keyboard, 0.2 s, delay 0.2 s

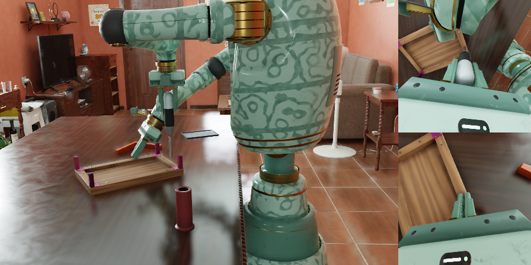R -242 444 1396, -55 81 -19, -31 1 95, 4. L -108 262 1332, 0 100 3, 100 0 -7, 32. Base. Camera 483, -1 26 97, 100 3 0

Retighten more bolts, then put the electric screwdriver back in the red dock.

R> z3 L> x10
